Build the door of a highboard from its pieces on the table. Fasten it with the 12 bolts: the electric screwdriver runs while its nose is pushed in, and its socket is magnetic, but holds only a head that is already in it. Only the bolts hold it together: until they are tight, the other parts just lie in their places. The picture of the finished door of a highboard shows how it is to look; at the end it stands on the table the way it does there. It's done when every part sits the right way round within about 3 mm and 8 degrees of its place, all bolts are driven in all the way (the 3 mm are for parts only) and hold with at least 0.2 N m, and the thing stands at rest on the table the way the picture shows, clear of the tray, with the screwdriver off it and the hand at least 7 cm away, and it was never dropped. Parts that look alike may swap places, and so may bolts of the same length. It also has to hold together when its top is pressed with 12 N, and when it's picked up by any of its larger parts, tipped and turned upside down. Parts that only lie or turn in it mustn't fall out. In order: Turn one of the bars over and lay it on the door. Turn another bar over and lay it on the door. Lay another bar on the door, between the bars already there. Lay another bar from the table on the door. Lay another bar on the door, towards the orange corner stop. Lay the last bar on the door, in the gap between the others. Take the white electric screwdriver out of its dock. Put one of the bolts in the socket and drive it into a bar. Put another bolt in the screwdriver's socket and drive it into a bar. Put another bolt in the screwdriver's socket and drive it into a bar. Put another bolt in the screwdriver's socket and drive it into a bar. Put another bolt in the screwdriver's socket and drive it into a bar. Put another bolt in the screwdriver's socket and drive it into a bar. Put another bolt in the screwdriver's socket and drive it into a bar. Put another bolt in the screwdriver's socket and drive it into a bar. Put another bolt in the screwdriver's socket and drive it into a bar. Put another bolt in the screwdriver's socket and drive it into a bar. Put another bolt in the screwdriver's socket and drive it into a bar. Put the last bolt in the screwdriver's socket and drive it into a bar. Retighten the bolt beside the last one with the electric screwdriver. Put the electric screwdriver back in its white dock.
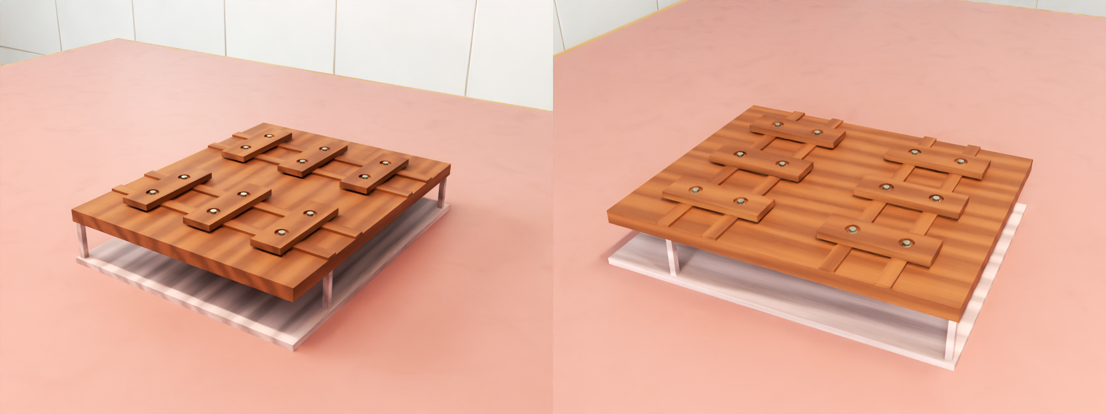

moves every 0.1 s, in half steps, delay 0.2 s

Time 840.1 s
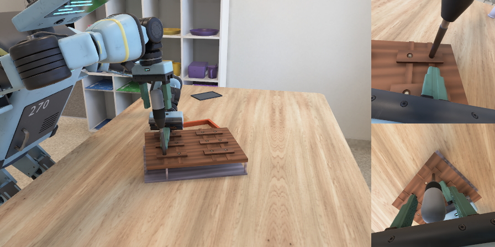C522 R478577471511599494412512546062e425533415 L480614479495555416400503508000e464581599

hold
hold
hold
hold
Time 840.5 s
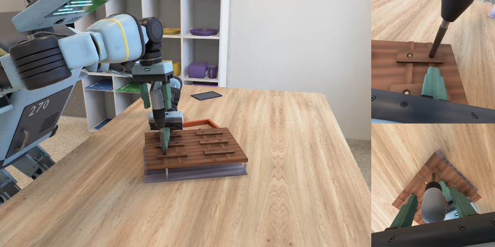C522 R478577471511599494412512546062e425533415 L480614479495555416400503508000e464581599

hold
hold
hold
hold
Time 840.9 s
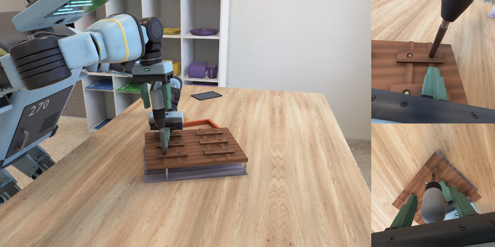C522 R478577471511599494412512546062e425533415 L480614479495555416400503508000e464581599

hold
hold
hold
hold
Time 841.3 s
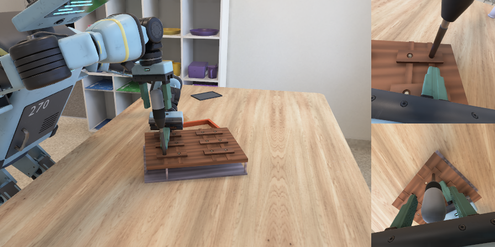C522 R478577471511599494412512546062e425533415 L480614479495555416400503508000e464581599

hold
hold
hold
hold
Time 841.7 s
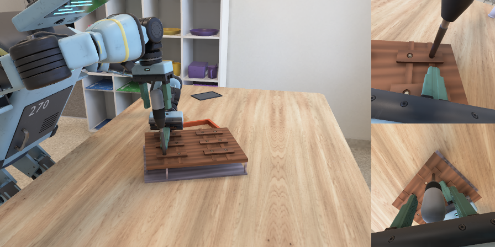C522 R478577471511599494412512546062e425533415 L480614479495555416400503508000e464581599

hold
hold
hold
hold
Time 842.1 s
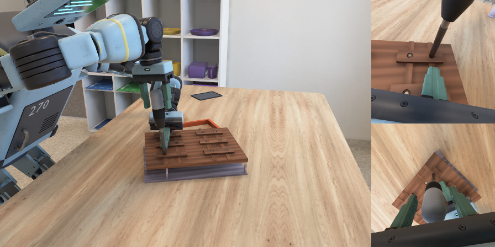C522 R478577471511599494412512546062e425533415 L480614479495555416400503508000e464581599

hold
L497558506
L497548508
L497538506
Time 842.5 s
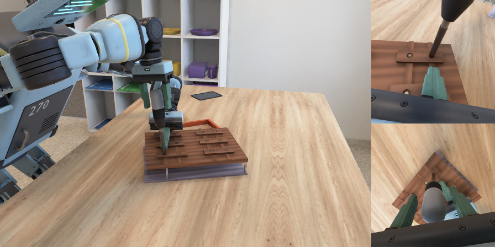C522 R478577471511599494412512546062e425533415 L480614479495555416400503508000e464581599

L496526504e507486491
Re498494500 L498514504
L500502504
L500488502
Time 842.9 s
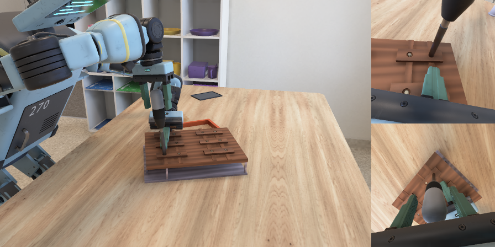C522 R478578471511599494412512546062e424532415 L480614479494558419400502508000e465578599

L500472500
L509468507
L520480520
L535490533
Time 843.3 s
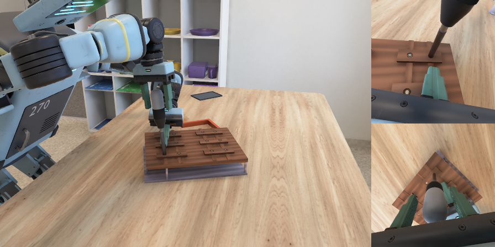C522 R478578471511599494412512546062e424532415 L480610480494560420400501508000e466575599

L544498542
L549500545
L549502547
L547504543
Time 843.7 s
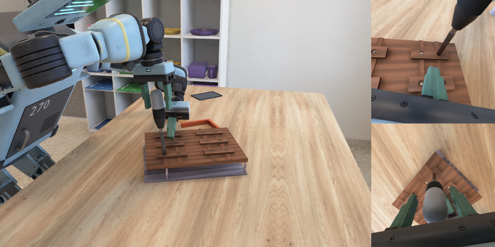C522 R478578471511599494412512546062e424532415 L488608488494560420400501508000e464576604

L538506534
L525512524
L511518513
L504520504
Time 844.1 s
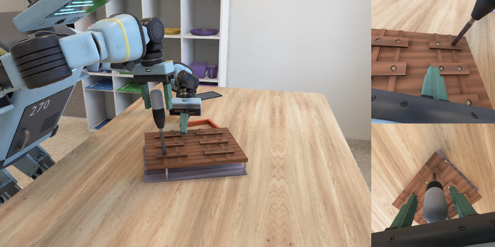C522 R478578471511599494412512546062e424532415 L497609496494560420400501508000e462577608

L502520500
L500518500
L500512500
L500510498
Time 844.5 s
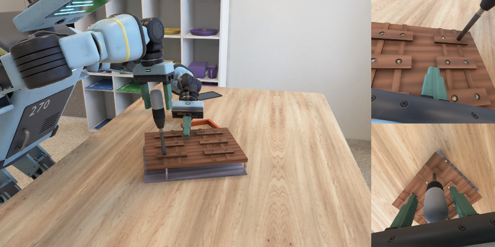C522 R478578471511599494412512546062e424532415 L498613497494560420400501508000e462579607

L498510498
L498510500
L500514502
L500520502
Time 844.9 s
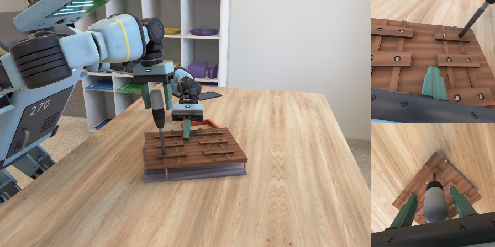C522 R478578471511599494412512546062e424532415 L498615497494560420400501508000e462580607

L500528502
L500534502
L498542502
L498550502
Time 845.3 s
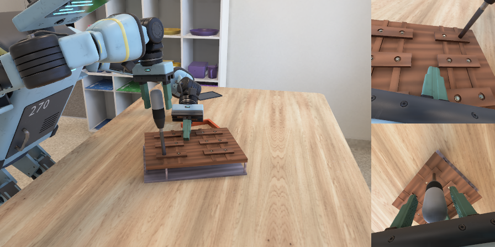C522 R478578471511599494412512546062e424532415 L498615497494558419400502508000e461581607

L496556504
L496560504
L496562504
hold
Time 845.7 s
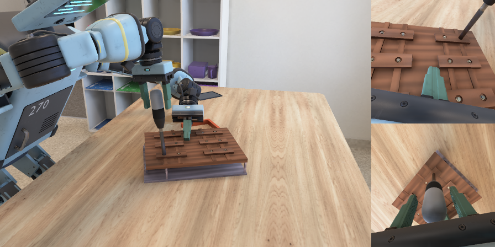C522 R478577471511599494412512546062e424532415 L499615497495556417400503508000e461582607

hold
hold
hold
hold
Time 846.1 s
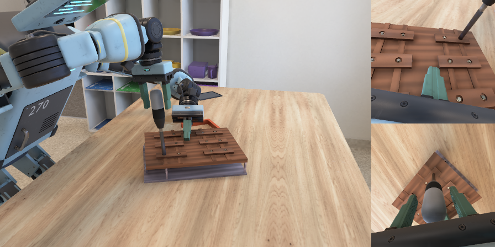C522 R477577471511599494412512546062e424532415 L499615497495555417400503508000e461583608

hold
hold
hold
R506504499500492502500
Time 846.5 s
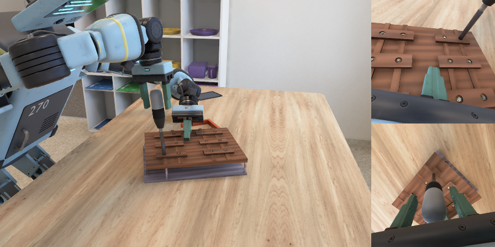C522 R477577471511599494412512546062e424532415 L499615497495555417400503508000e461583608

R506504499498482502500
R506504499496468502500
R506504499496454504500
R506504499494442505500
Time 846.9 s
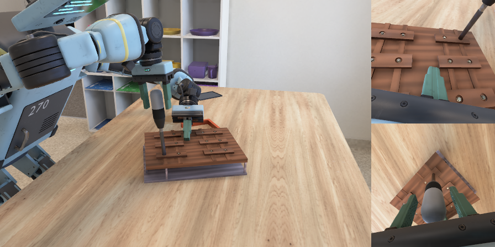C522 R478577471511599494408512537062e425532415 L499615497495555417400503508000e461583608

R506502497492434505500
R506502499492432505500
R506502499492432505500
R506504499492432505500e500500500
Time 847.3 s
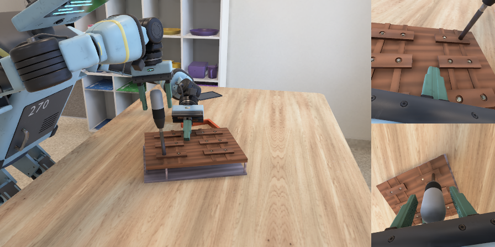C522 R478577471510599494401510492062e425534415 L499615497495555417400503508000e461583608

R506504499492432505500
R506504499494432505500
R506504497494434505500
R506502497492440505500
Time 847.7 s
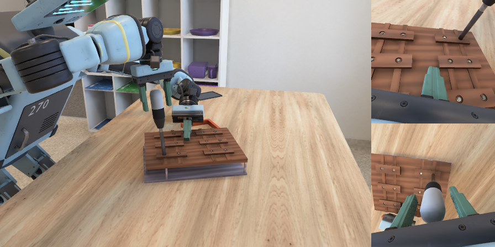C522 R478577471510599494418505443062e425535415 L499615497495555417400503508000e461582608

R506502499494448505500
R506506499496464502500
R506510497498480502494
R508514499498490502500
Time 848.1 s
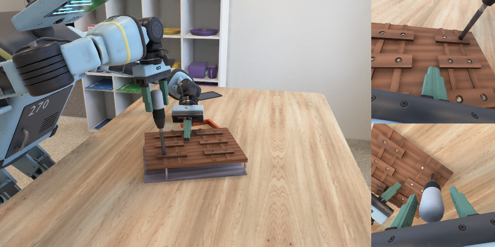C522 R478577471510599494449500414062e426536414 L499615497495555417400503508000e461583608

R508518499
R508520499500500500500
R508518499500500500460
R506512499500500500460
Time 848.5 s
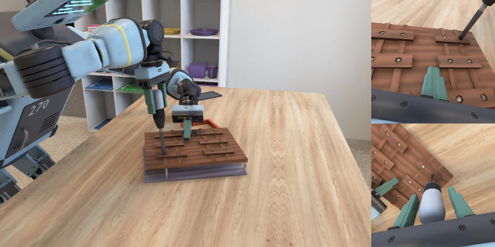C522 R478580471510599494455499411056e426538414 L499615497495555417400503508000e461582608

R506506499500500500460
R506504497502500502490
R506502497502500502490
R506502497502500502490
